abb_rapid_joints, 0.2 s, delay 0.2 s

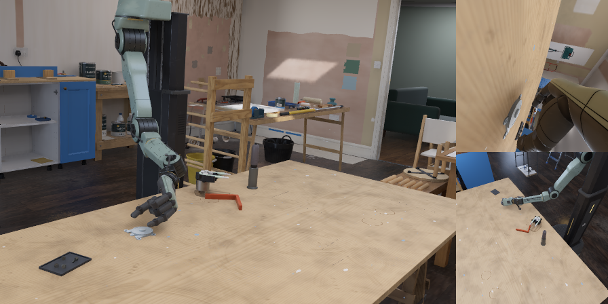R joints -68 26 59 -63 -39 -3, 505 599 48, 89 -14 -43, 16 99 -1, 49, tips 20 10 149, 19 103 150, 8 52 89, -13 48 79. Torso joints 624. Base. Camera 1502 1719 615, -76 -61 -22, -64 77 7
MoveAbsJ [-67.6,26.3,58.9,-63.3,-39.1,-2.7], vmax, fine, tool0;
g_MoveTo 48.9;
Set_thumb [19.5,9.5,149.0];
Set_index [19.2,102.8,150.1];
Set_middle [8.2,52.2,89.2];
Set_ring [-13.4,48.5,79.2];
Set_torso [623.8];
Set_base [0.0,0.0,0.0];

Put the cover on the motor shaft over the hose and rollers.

MoveAbsJ [-67.3,27.7,51.8,-69.3,-36.4,4.8], vmax, fine, tool0;
g_MoveTo 49.1;
Set_thumb [19.7,9.4,149.0];
Set_index [19.2,103.1,150.1];
Set_middle [8.2,52.3,89.3];
Set_ring [-13.4,48.5,79.4];
Set_base [0.1,0.0,0.0];
